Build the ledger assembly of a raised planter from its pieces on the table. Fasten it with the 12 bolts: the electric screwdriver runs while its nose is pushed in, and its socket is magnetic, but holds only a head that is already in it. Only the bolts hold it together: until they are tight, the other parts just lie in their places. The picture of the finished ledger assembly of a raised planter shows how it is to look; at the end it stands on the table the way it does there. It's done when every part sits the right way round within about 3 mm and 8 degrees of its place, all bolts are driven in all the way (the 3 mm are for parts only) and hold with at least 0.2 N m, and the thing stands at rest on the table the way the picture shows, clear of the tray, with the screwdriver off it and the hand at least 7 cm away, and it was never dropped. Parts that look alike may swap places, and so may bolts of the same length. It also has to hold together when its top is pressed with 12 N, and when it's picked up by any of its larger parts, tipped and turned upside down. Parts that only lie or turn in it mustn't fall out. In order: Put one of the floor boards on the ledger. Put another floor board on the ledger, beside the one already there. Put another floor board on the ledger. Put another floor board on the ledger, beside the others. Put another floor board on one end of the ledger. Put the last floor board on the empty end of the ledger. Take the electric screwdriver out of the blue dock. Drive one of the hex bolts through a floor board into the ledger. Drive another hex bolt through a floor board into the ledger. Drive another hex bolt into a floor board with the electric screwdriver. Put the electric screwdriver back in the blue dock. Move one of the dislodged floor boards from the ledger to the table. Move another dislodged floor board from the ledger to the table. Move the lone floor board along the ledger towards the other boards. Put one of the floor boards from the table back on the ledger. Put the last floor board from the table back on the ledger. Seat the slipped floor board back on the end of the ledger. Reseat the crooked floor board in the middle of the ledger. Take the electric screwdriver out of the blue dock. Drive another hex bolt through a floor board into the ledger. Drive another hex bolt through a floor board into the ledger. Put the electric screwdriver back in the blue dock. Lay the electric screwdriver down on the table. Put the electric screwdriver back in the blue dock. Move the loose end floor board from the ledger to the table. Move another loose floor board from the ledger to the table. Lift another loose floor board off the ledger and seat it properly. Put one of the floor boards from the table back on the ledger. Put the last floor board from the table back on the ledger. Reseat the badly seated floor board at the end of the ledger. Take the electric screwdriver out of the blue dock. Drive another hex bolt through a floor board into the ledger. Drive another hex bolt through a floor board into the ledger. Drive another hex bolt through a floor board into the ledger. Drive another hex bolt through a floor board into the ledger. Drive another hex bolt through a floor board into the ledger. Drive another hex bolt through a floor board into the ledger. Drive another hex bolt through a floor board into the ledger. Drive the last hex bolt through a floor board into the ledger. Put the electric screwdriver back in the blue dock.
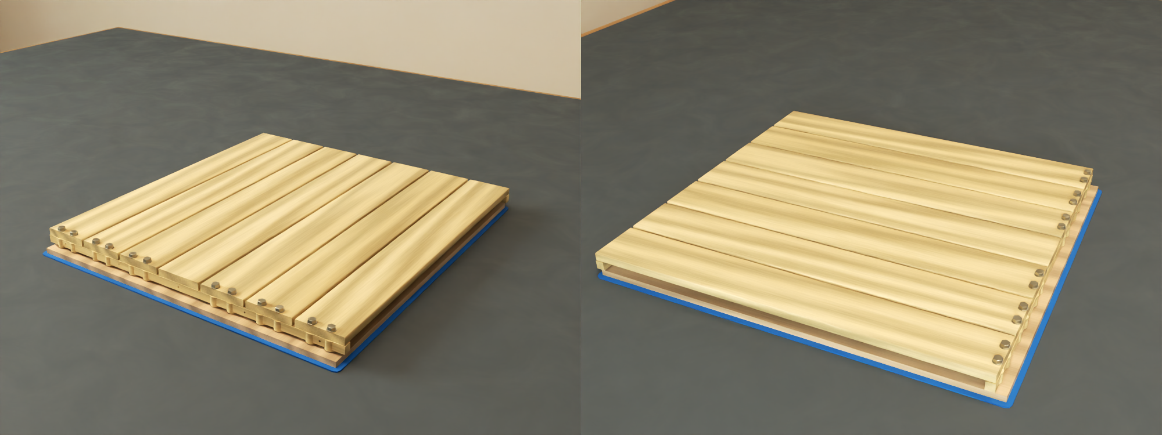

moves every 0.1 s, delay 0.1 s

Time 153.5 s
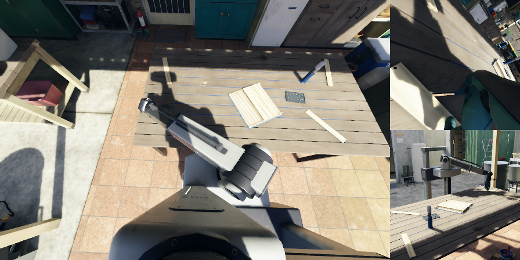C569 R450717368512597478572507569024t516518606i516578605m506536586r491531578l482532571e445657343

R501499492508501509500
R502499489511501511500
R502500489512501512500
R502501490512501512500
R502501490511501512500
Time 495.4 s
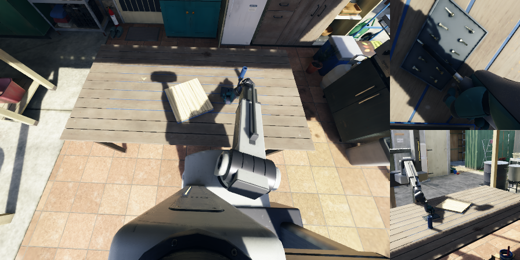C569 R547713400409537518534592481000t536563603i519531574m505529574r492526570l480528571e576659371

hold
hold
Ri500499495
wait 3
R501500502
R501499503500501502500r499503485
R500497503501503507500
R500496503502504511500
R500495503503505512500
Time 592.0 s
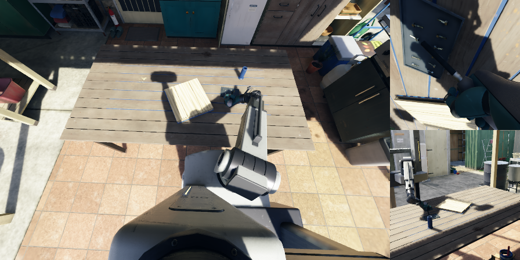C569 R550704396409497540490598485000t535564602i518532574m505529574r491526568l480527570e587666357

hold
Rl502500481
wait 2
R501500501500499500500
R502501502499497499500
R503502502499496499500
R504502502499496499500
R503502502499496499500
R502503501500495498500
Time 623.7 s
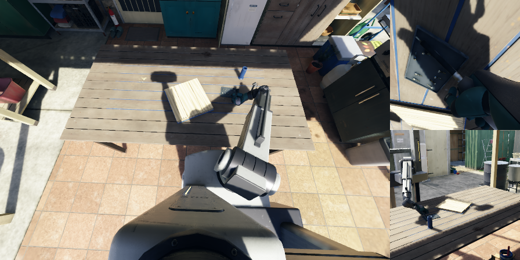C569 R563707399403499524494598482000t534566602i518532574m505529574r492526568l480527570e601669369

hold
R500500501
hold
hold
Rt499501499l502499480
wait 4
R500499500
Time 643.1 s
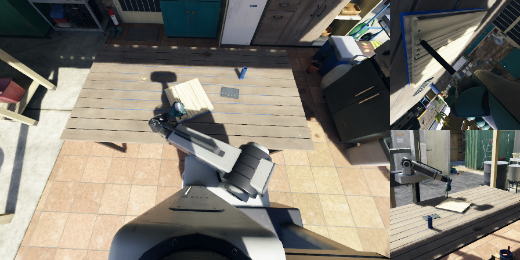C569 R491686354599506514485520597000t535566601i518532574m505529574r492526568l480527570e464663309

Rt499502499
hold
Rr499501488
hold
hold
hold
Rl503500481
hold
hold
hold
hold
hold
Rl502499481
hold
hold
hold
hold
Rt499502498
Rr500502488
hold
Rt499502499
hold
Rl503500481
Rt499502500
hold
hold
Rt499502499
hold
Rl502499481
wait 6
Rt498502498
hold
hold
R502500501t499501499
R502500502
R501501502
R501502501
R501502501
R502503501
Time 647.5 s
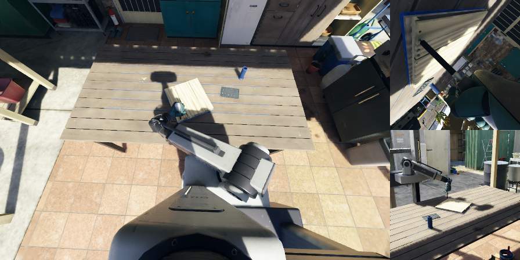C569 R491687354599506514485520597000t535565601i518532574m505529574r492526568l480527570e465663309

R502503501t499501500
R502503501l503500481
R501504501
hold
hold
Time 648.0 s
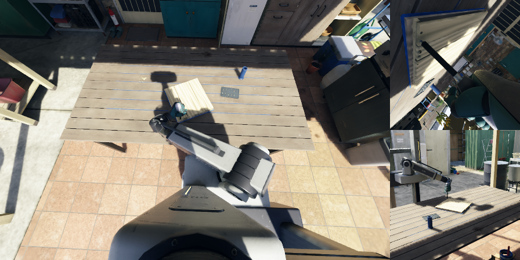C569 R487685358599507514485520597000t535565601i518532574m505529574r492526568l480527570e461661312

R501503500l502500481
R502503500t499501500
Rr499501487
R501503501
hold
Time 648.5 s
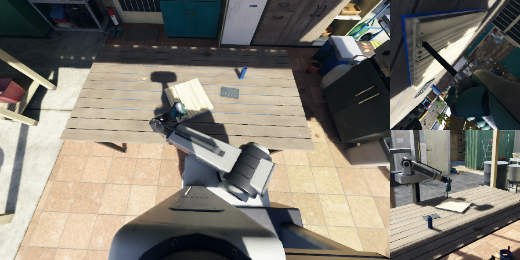C569 R487685358599508514485520597000t535565602i518532574m505529574r491526568l480527570e461661312

hold
R501500501500500499500r500501487
Rt498501499
Rt498502499r501501487
hold
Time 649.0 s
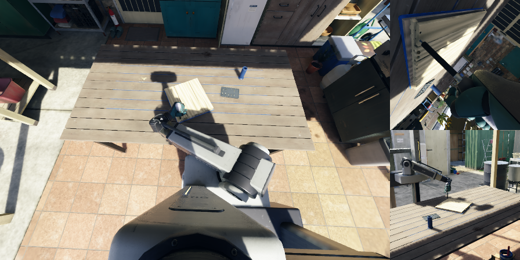C569 R487685358599509514484519597000t535565602i518532574m505529574r491526568l480527570e461660312

hold
Rl503500481
R501501501500500498500
R501500501
R501499500
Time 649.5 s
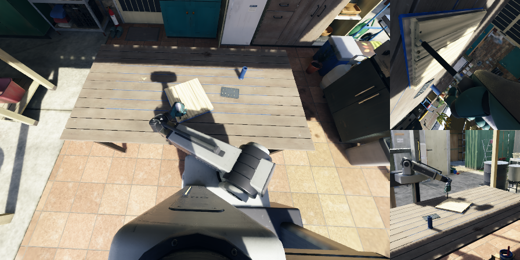C569 R487684358599508514484519597000t535565602i518532574m505529574r492526568l480527570e461660312

R501499500500500498500
R500499500t498502499
R500498500
R500497500
Rr500502487
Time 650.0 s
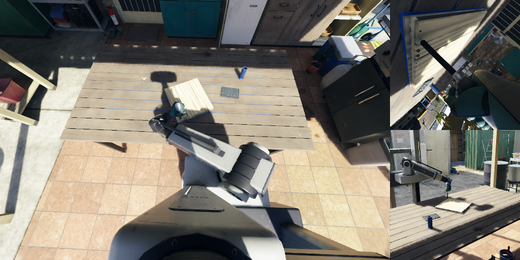C569 R491686354599506514485520597000t534565602i518532574m505529574r492526568l480527570e465663309

R501498501
hold
hold
hold
hold
Rr499501487
Rt498503499
hold
hold
hold
hold
hold
hold
hold
Rr500502487
Rt498502498
hold
hold
hold
hold
hold
hold
hold
hold
Rl502499480
Rt499502500
hold
hold
Rt499502499
hold
Rt499502498l503500480
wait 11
R500500500
hold
R501500500t499501500l502499481
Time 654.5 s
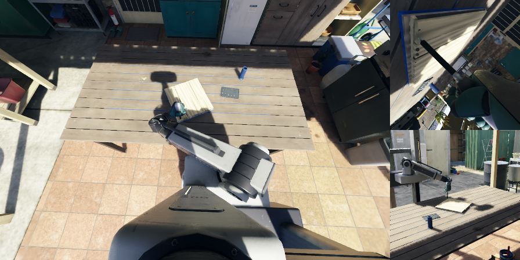C569 R490686354599506514485520597000t535565601i518532574m505529574r492526568l480527570e464663308

R501501500
hold
R501502501
R502502501t500502499
R503502501
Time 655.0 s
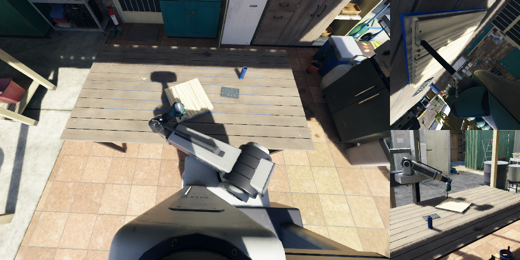C569 R491687354599506514485519597000t535565602i518532574m505529574r492526568l480527570e465664308

R502502502
R501503502t499502499
R501503501l503500480
hold
R501502501
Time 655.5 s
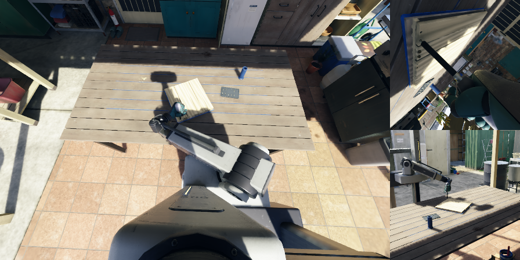C569 R487684357599507514485519597000t536565602i518532574m505529574r492526568l480527570e461660312

R502502502
Rr499501487
R501503501
Rl502499480
hold
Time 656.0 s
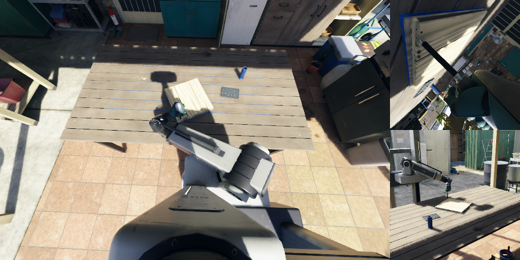C569 R487685357599508514485519597000t536565602i518532574m505529574r491526568l480527570e461661312

R501503501r500502487
R501503500
R502503500
R501500501500500499500
Rl503500480
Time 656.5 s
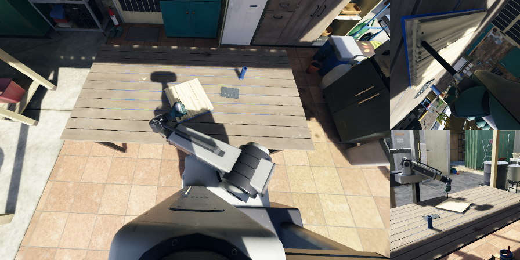C569 R487685357599508514484519597000t536565602i518532574m505529574r491526568l480527570e461660312

Rt498502498r500502487
hold
Rl503500480
hold
R501501501499500499500
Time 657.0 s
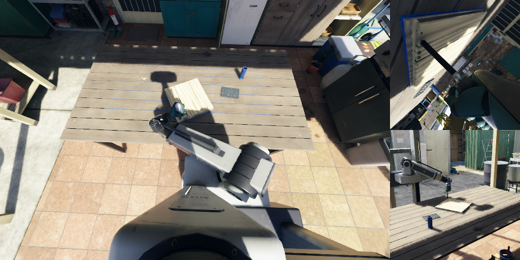C569 R487685357599508514484519597000t535566601i518532574m505529574r492526568l480527570e461661312

Rt499501500
R502502500
hold
R501501500t499501500
hold
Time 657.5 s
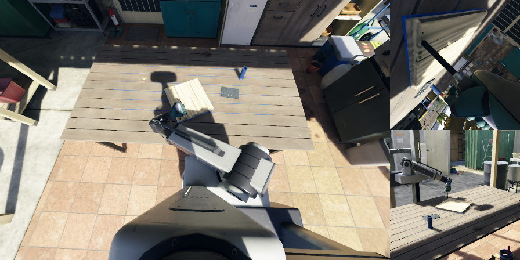C569 R487685357599508514485519597000t535566601i518532574m505529574r492526568l480527570e461661312

hold
R501502501l503500481
hold
hold
Rl502500481
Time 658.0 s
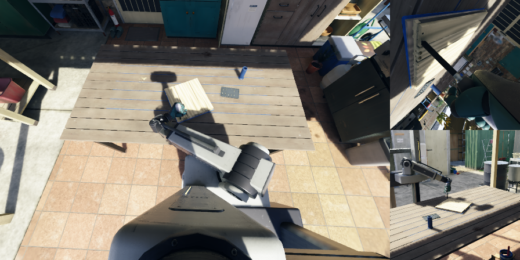C569 R487685357599508514485519597000t535565602i518532574m505529574r492526568l480527570e461661312

Rr500502487
hold
hold
hold
R501502501
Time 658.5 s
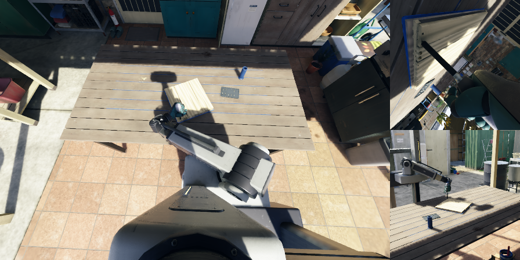C569 R487685357599508514485519597000t535565602i518532574m505529574r492526568l480527570e461661312

hold
hold
Rl503500481
hold
hold
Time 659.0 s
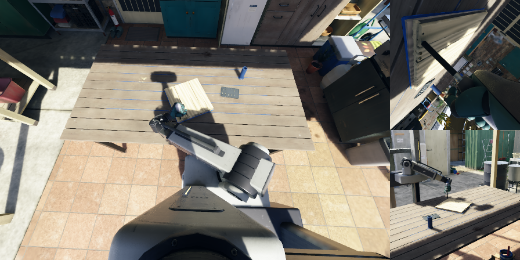C569 R487685357599508514485519597000t535565602i518532574m505529574r492526568l480527570e461661312

R502502501
Rr501502486
R502502501500500498500
Rt499502500
R501503500
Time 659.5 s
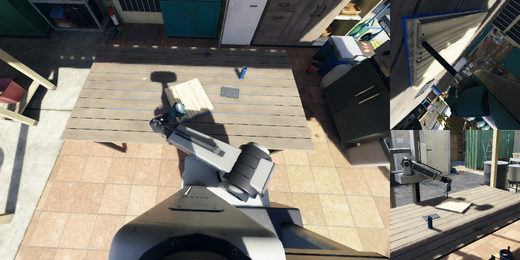C569 R487685358599508514484519597000t535565602i518532574m505529574r492526568l480527570e461661312

R501503500r500502486
R501500501500500500500
R501499501500500499500
hold
Rt498502498
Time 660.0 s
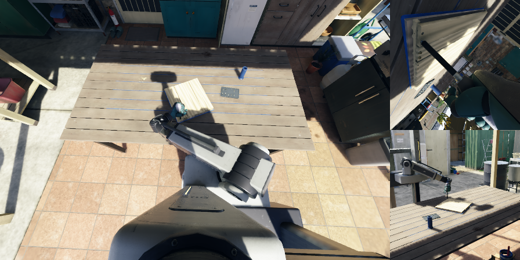C569 R487685357599508514484519597000t535565603i518532574m505529574r492526568l480527570e461661312

Rr500502486
hold
Rr499502486
R501501501499500498500
R500500501t499502499
R500499500
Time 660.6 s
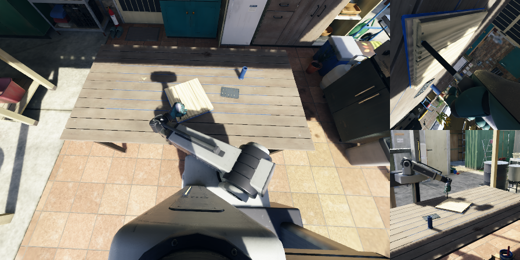C569 R487685357599507514485520597000t535565602i518532574m505529574r491526568l480527570e461661312

R500499500
R500499501
R500498501
R500497501
R501497501r500502486
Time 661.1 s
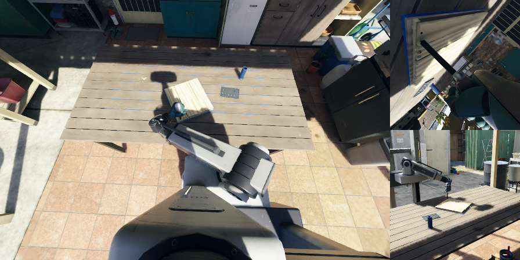C569 R491687354599506514485520597000t535565602i518532574m505529574r491526568l480527570e464664309

hold
R501497501
hold
hold
R501499501
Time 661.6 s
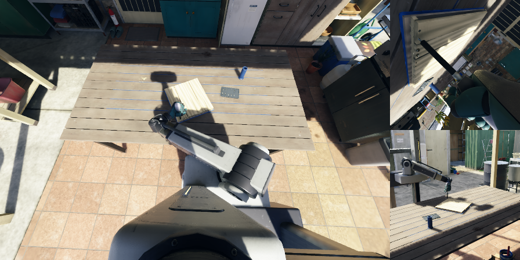C569 R491686354599506514485520597000t535565602i518532574m505529574r492526568l480527570e465663309

hold
hold
hold
hold
hold
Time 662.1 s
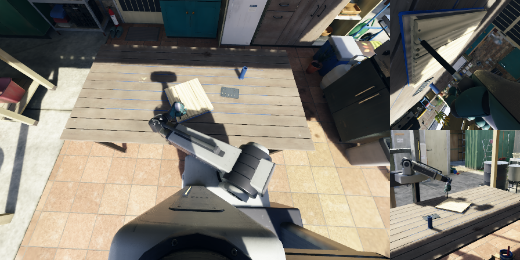C569 R491686354599506514485520597000t535565602i518532574m505529574r492526568l480527570e465663309

Rl502499481
hold
hold
Rt500502499
hold
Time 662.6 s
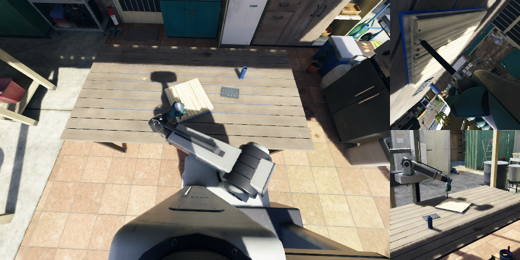C569 R491686354599506514485520597000t535565602i518532574m505529574r492526568l480527570e465663309

hold
Rl503500481
hold
hold
hold
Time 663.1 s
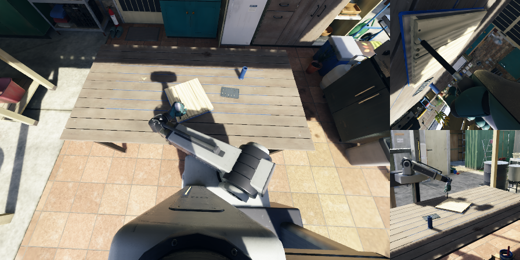C569 R491686354599506514485520597000t536565602i518532574m505529574r492526568l480527570e465663309

Rt499502499
hold
hold
hold
Rt498502499
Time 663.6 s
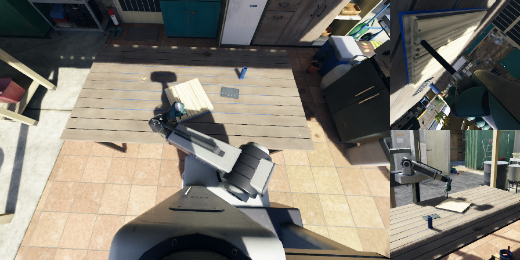C569 R491686354599506514485520597000t536565602i518532574m505529574r492526568l480527570e465663309

hold
hold
hold
Rl502499481
hold
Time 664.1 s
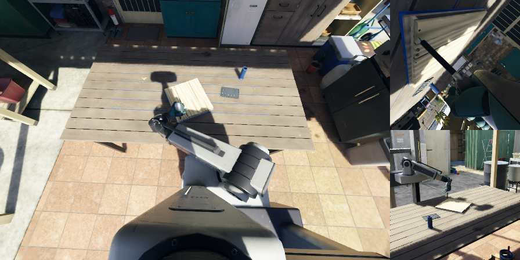C569 R491686354599506514485520597000t535565602i518532574m505529574r492526568l480527570e465663309

hold
Rt499501499
hold
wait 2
Rl503500481
Rr499502486
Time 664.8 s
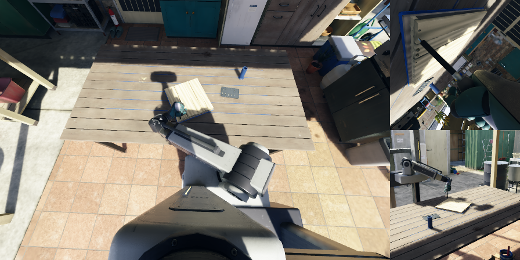C569 R491686354599506514485520597000t535565601i518532574m505529574r492526568l480527570e465663309

Rt499502499
hold
hold
hold
R501500501
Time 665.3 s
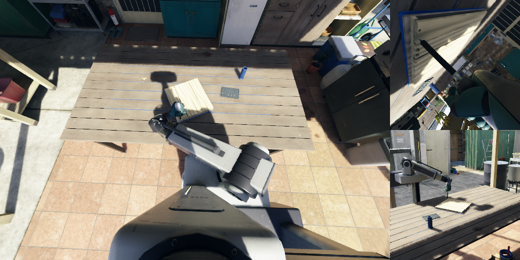C569 R491686354599506514485520597000t535565601i518532574m505529574r491526568l480527570e465663309

hold
hold
Rt499502500l502499481
R501501500
hold
